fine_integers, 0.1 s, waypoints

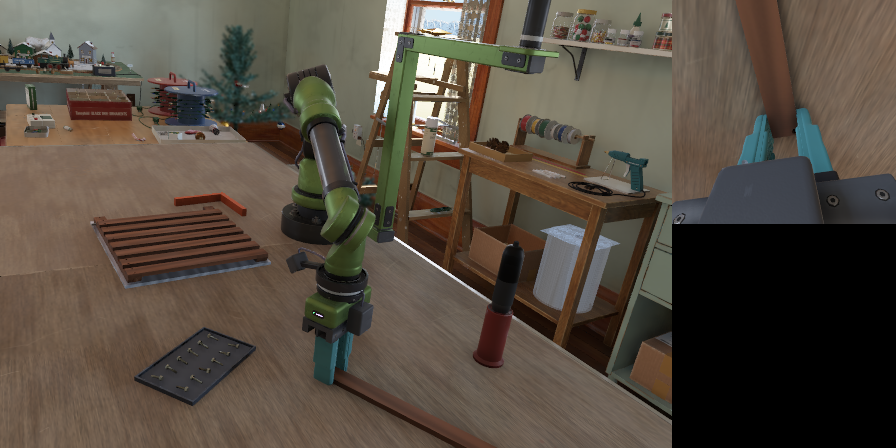R 234 500 14, 0 0 -100, 89 45 0, 25. Camera 584 1042 476, -49 -80 -36, -87 48 11
23430,49977,1355,-16408,-26753,-16,2512

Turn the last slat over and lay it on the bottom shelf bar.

24304,49491,7355,-16584,-26710,7,2033
